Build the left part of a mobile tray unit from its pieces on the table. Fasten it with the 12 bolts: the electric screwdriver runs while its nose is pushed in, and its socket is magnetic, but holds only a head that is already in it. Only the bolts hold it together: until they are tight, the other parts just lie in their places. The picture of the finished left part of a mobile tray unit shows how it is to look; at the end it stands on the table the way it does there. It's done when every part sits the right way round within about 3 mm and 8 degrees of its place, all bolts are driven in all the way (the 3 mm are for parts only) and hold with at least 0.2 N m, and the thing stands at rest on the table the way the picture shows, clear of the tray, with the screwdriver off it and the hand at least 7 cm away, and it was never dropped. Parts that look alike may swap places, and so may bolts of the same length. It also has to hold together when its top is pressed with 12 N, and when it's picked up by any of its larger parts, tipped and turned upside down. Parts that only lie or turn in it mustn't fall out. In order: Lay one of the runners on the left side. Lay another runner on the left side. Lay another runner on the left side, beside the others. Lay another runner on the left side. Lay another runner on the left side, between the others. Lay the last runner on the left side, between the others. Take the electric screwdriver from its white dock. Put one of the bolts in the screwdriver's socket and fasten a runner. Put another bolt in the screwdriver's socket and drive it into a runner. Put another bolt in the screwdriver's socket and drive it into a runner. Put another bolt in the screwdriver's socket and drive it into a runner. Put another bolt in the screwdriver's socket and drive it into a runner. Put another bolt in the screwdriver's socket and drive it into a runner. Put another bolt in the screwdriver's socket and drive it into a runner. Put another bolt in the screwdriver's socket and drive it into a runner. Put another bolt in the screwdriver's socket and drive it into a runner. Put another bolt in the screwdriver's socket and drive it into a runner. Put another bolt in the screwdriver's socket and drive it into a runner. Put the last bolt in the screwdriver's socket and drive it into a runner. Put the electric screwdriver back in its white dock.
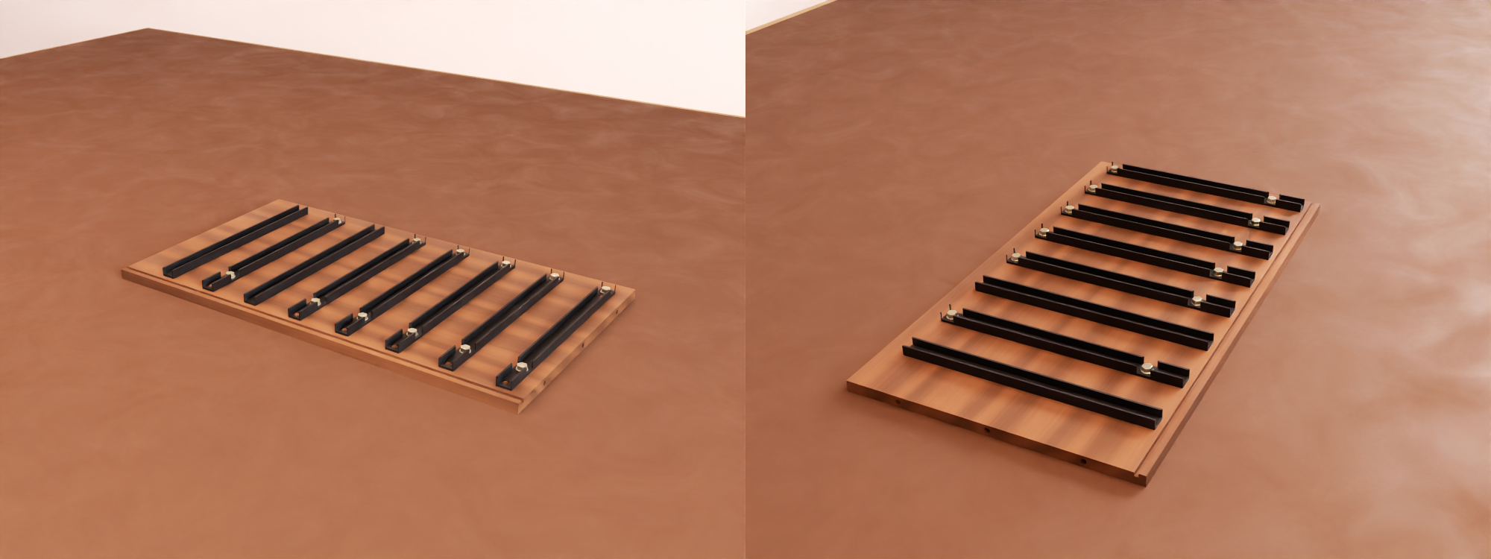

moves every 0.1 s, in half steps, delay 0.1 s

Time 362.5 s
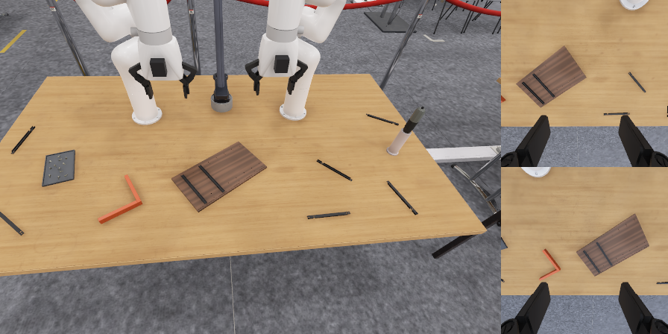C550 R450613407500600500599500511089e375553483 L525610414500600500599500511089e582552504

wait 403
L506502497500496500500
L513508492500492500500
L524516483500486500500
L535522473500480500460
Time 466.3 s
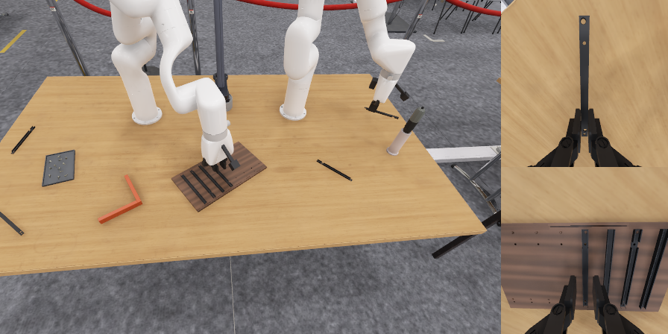C550 R484675397507600501423506437023e423554462 L647671485500600500456500410009e561549501

R491462493506512469500 L413458453498510518500
R491464495508514465500 L409456449497514523500
R489466493508514465500 L409456451495516527500
R489466495510512465500 L413454451494518529500
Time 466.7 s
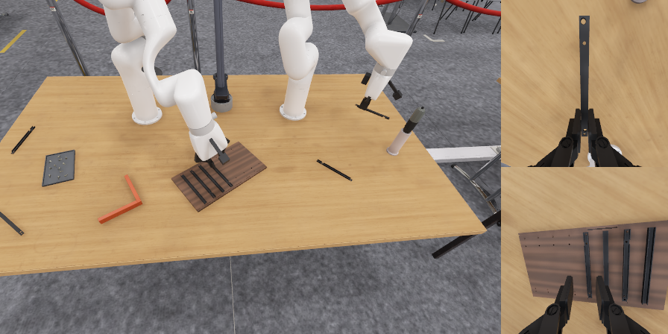C550 R482668396529596503421526445032e413551464 L628662476488599499450493414009e546552508

R491464493510512465500 L413456451492518531500
R493464495512512464500 L409456449490518532500
R493462493512512464500 L406456445490518530500
R491464493512512464500 L410456445490516530500
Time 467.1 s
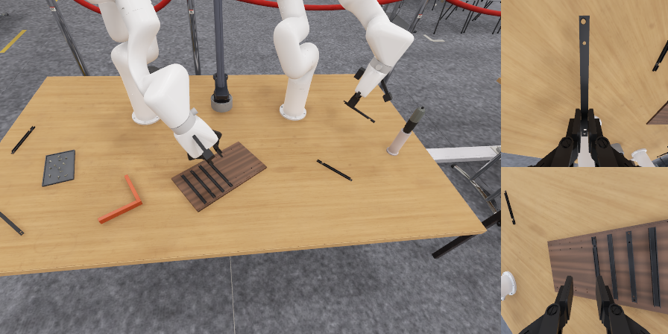C550 R480660394553584506426550454032e406550466 L610653465469595497442478422009e541554514

R489464493514510464500 L411458447488516532500
R489464493514510466500 L409460447488516532500
R489466495514508466500 L407466449486516530500
R489464495516508466500 L403468450486516530500
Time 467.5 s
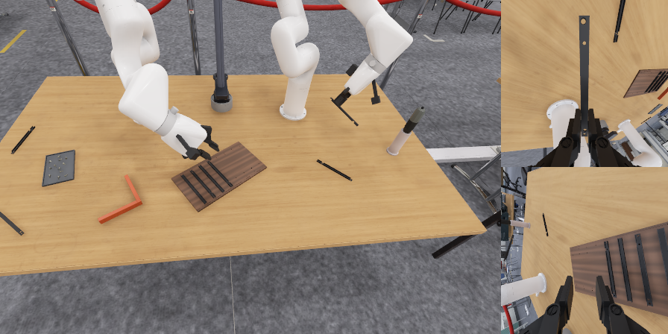C550 R478652393573568507438570465032e402549467 L591645455450586496439461431009e542556519

R485464492518508463500 L399472450484516530500
R489462491516506464500 L403474450484514530500
R487464490516506464500 L405476448484514530500
R489464491518506465500 L409480449482512531500
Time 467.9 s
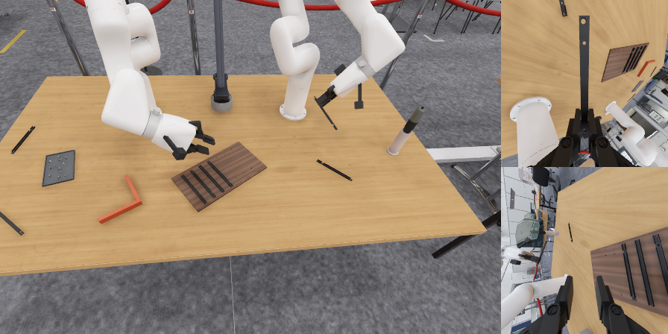C550 R476644392588546509457587477032e402549465 L570639445433574494442442443009e545556522

R487466494518504465500 L411484449482510531500
R485464492518504465500 L409486447481510529500e524490485
R487466492518502465500 L404486446481510529500
R491470495518500467500 L400486444479508529500
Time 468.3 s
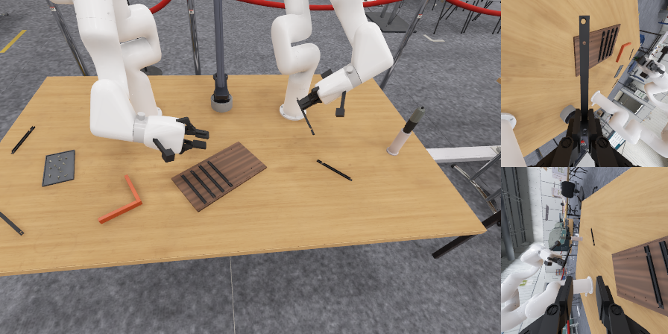C550 R473636390597521510480597490032e404551460 L551635434419559493450426456009e551554519

R502478498515500472500 L402486446479506529500
R512482497511500478500 L404490446477506529500
R529488502508500487500 L407492447477506529500
R537492503505500491500 L407494449479504529500
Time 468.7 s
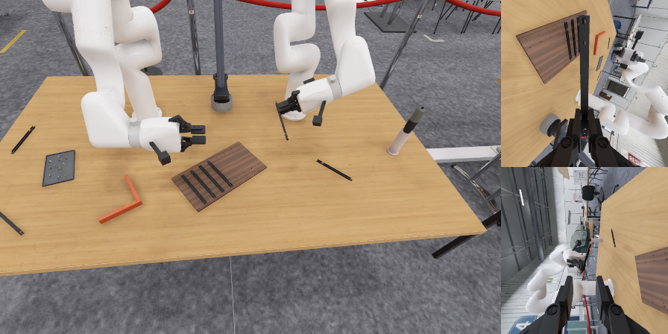C550 R474632389599503511497600499032e408552455 L531633423409540492464412470009e558550511

R541496507 L404494446477502529500
R537500505 L410498443477502527500
R527500503 L406498443477502527500
R519502504e511500505 L409498447479500527500
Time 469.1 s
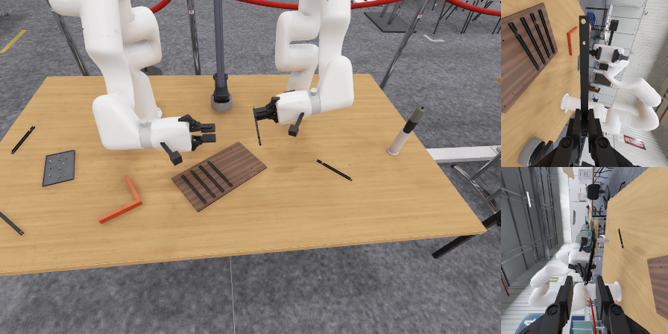C550 R482631390599500511500600500032e410553455 L511632412402520491481403486009e562548494

R508502501 L416498456483498524500
L435498462484498520500
R500500500 L452500472488498516500
L471500479493498509500
